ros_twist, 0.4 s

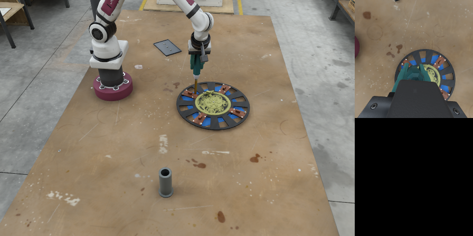R 367 -4 912, -5 35 -94, 99 14 0, 28. Camera 385 -996 1563, -7 72 -69, 100 10 0

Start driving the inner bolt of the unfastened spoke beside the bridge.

twist: {linear: {x: -0.002, y: -0.001, z: 0.007}, angular: {x: 0.00, y: 0.00, z: 0.00}}
gripper: {position: 0.000}
